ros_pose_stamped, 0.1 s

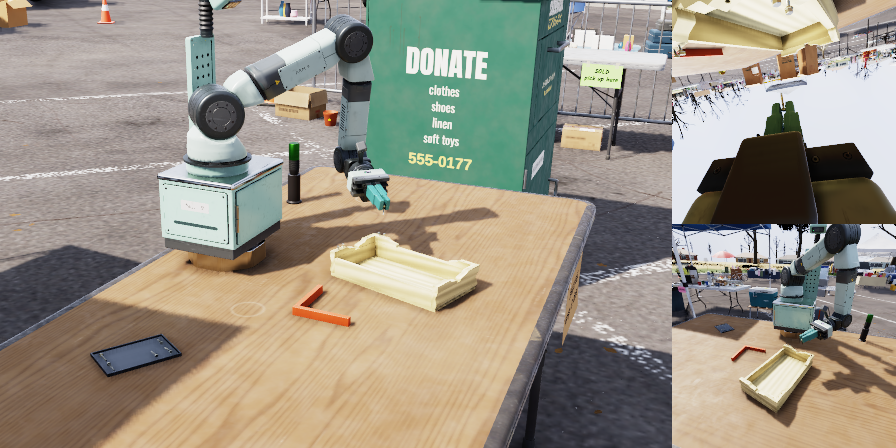R 374 115 165, 68 -69 -25, 72 70 0, 6. Camera 987 -1631 770, -37 87 -34, 92 39 2
pose: {position: {x: 0.3743, y: 0.1150, z: 0.1653}, orientation: {x: 0.308, y: 0.728, z: -0.238, w: 0.564}}
gripper: {position: 0.0062}

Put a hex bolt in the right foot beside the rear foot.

pose: {position: {x: 0.3559, y: 0.1566, z: 0.1453}, orientation: {x: 0.228, y: 0.730, z: -0.193, w: 0.615}}
gripper: {position: 0.0002}
